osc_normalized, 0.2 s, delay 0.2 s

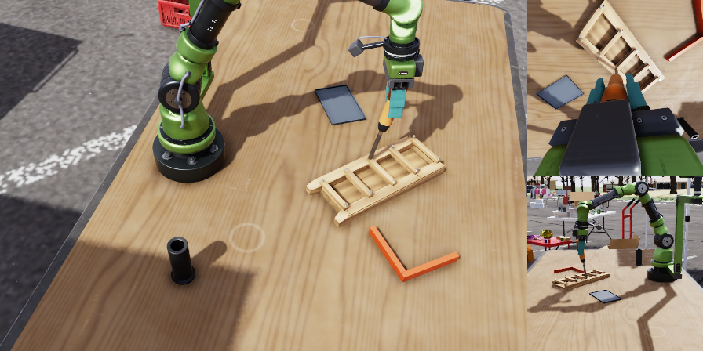R 448 94 183, 11 -9 -99, 19 -97 11, 39. Camera 374 -795 888, -16 65 -74, 97 24 1

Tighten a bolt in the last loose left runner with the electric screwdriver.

[0.067, 0.070, -0.030, -0.121, 0.119, -0.005, 0.38]
